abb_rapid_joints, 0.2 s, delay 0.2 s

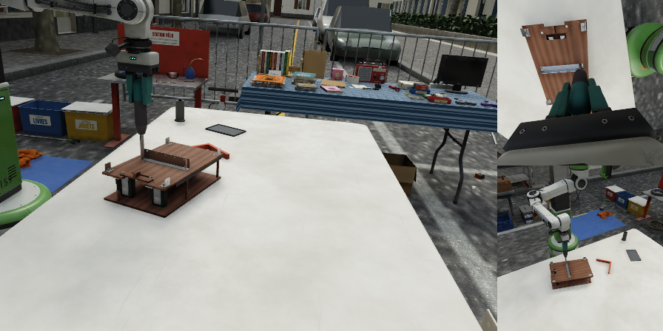R joints 97 80 -98 105 -102 85 110, 643 -288 1015, 1 0 -100, -98 19 -1, 32. Torso joints 547. Base. Camera 1051 -1332 1266, -9 93 -36, 99 13 7
MoveAbsJ [97.0,79.5,-97.9,104.7,-102.5,84.7,110.1], vmax, fine, tool0;
g_MoveTo 32.4;
Set_torso [546.8];
Set_base [0.0,0.0,0.0];

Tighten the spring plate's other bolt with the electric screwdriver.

MoveAbsJ [97.0,79.7,-97.8,104.7,-102.3,84.8,110.2], vmax, fine, tool0;
g_MoveTo 0.0;
